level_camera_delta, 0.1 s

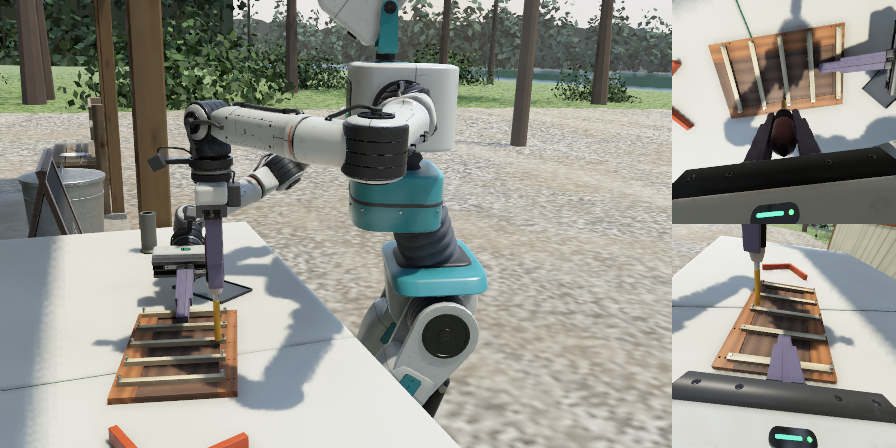R -276 474 1077, 14 46 -88, -99 0 -15, 0. L -192 361 982, 2 100 0, -16 0 99, 30. Base. Camera 1257, 1 26 97, 100 -2 0

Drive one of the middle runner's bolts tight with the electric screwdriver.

R500517504505500500500 L500488501500500500471 B500500500
